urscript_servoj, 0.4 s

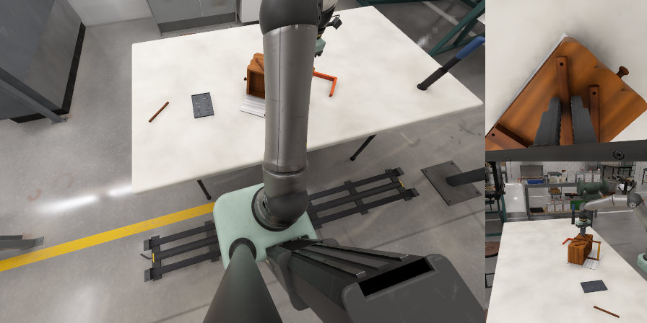R joints 2 36 -42 84 25 69 -145, 534 -278 165, 0 0 -100, -99 -14 0, 11. Torso joints 399. Base. Camera -11 134 627, 39 -11 -91, -28 -96 0
servoj([0.0296, 0.6261, -0.7361, 1.4661, 0.4330, 1.2128, -2.5374])
rq_move(229)
set_torso([0.399])
set_base([0.000, 0.000, 0.0000])

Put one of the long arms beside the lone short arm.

servoj([0.0295, 0.6211, -0.7370, 1.4601, 0.4288, 1.2219, -2.5343])
rq_move(213)
